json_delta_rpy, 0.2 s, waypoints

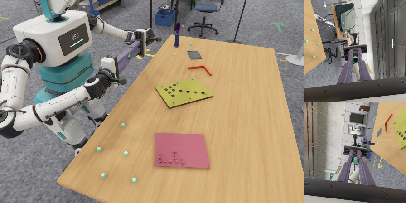R 429 -18 361, 0 100 0, 0 0 -100, 24. L 430 6 360, 0 -100 0, 0 0 100, 18. Base. Camera 824 -743 783, -27 72 -64, 94 35 0

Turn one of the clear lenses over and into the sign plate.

{"right": {"position": {"x": 0.0, "y": 0.2, "z": 0.0}, "grip": 0.24}, "left": {"position": {"x": 0.0, "y": -0.1, "z": 0.0}, "grip": 0.00}}
